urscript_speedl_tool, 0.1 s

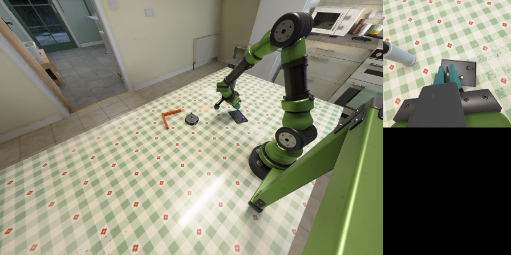R 279 484 639, 58 76 30, 51 -6 -86, 14. Camera 547, 0 73 69, 100 0 0

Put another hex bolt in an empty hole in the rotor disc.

speedl(in_tool([-0.049, -0.030, -0.078, 0.04, -0.21, -0.65]), a=5)
rq_move(255)
